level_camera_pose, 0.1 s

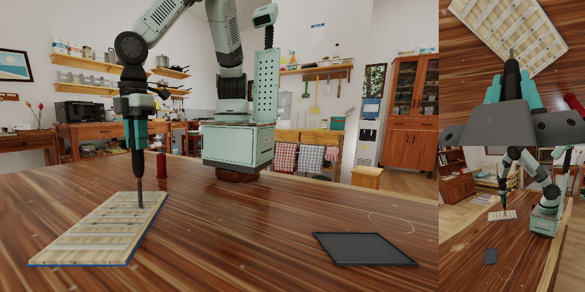R -213 77 503, 0 100 0, -84 0 54, 28. Camera 270, 0 16 99, 100 -1 0
R447519376500600500416500554028

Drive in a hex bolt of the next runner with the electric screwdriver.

R447519375500600500416500554000
